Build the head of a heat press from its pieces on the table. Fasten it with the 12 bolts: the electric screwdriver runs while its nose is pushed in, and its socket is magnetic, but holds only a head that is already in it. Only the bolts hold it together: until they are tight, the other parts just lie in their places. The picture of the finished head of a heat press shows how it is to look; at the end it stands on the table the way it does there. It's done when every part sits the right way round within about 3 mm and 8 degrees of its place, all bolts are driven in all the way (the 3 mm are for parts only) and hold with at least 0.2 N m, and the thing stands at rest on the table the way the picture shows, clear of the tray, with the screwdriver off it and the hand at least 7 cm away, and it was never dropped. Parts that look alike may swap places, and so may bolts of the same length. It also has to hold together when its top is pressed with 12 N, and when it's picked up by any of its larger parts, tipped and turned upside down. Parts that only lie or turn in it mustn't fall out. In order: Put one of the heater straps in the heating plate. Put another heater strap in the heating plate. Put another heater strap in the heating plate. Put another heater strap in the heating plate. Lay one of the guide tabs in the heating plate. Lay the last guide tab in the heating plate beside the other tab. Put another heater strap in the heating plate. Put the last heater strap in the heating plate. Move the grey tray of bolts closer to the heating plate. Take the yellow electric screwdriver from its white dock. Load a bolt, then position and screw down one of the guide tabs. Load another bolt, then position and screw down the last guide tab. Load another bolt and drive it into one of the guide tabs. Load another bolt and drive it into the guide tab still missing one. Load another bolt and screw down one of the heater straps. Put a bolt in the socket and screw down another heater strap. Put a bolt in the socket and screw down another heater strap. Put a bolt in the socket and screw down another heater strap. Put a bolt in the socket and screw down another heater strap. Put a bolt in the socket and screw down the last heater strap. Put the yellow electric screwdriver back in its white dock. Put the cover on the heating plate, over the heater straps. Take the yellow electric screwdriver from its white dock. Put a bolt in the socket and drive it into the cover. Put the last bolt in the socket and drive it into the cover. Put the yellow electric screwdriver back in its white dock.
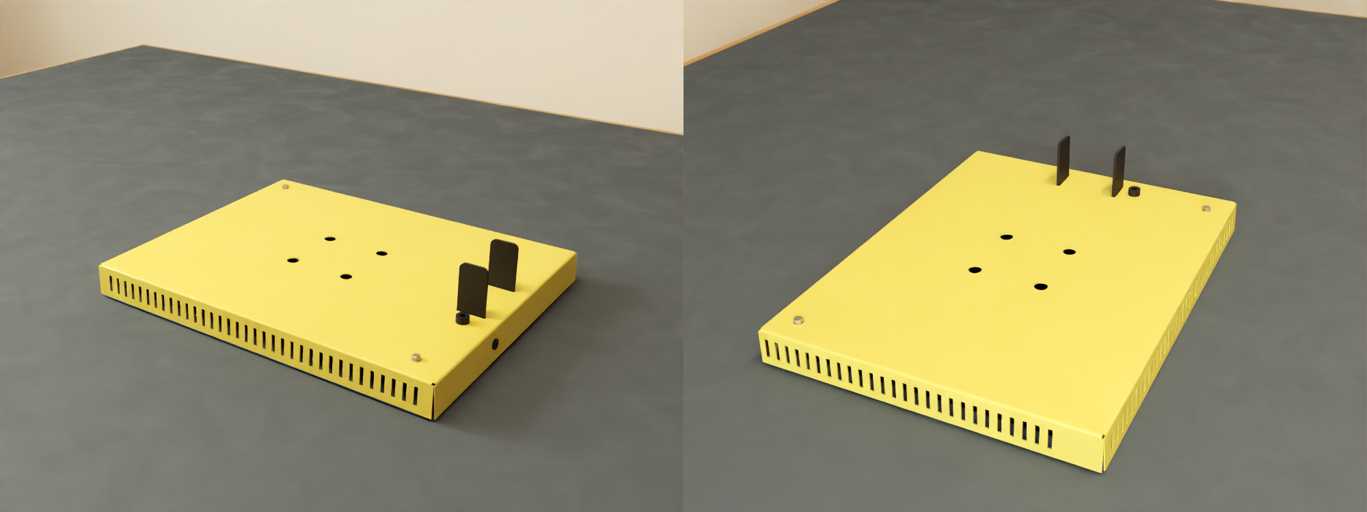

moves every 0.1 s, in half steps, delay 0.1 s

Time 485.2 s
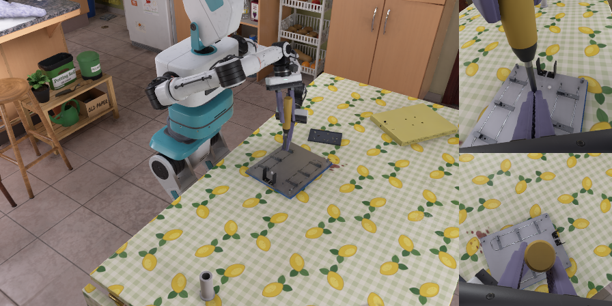C537 R552728596512591461404501473031e497659564 L551765600478564427404501529002e565723724

L500498500497500501500
hold
L504510511500500500500
L509524524501500498500
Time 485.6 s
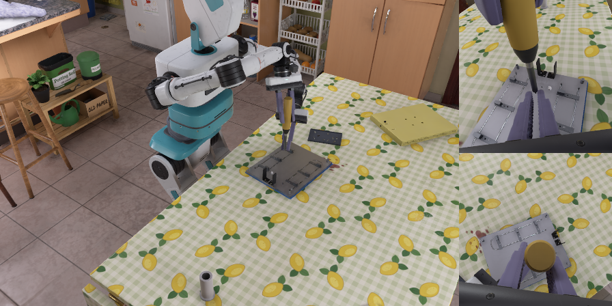C537 R552729596511592461404501473031e497659564 L551765600478564426404501529009e565723724

L525532548509506489500
L547532571521512477500
R494496493500492500500 L562526582531518465500
R489496484502480501500 L568522587538524460500
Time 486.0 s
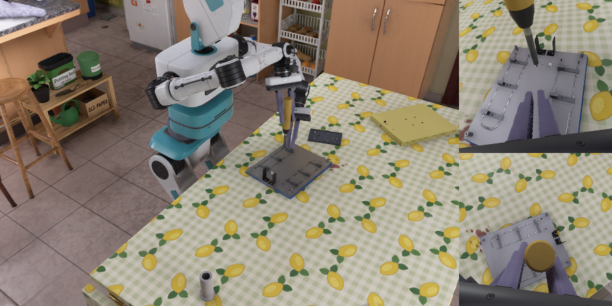C537 R552729596511592462404500472031e497660564 L559771612482573434407509535009e564720730

R482498472504464502500 L570516588541526461500
R476502465505450504500 L575512588543528462500
R471502463505444504500e448502420 L579508588546532466500
R471500463503442503500 L581506589547532468500
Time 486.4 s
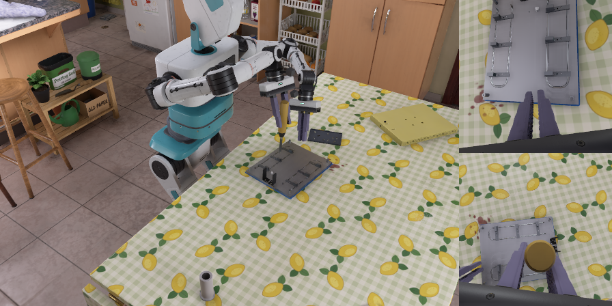C537 R547729590521593470417501444031e491660552 L575774631496592462421521558009e565713731

R471500463500442500500 L581508589547532473500
R469504462499442497500 L582512587548534475500
R471506463497444497500 L571520576546530481500
R475508467497448497500 L558528561540524485500
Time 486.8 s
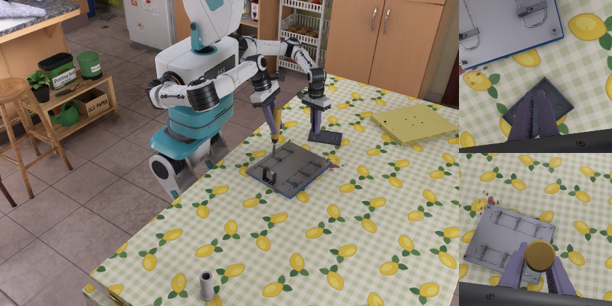C537 R540730582533593482450502414031e476663534 L593776649510599494442510581009e569711727

R478524479496460498500 L539536539526516490500
R480544491496474498500 L518540519511508494500
R487556501498488499500 L505530504503502497500
R494560504e504526495
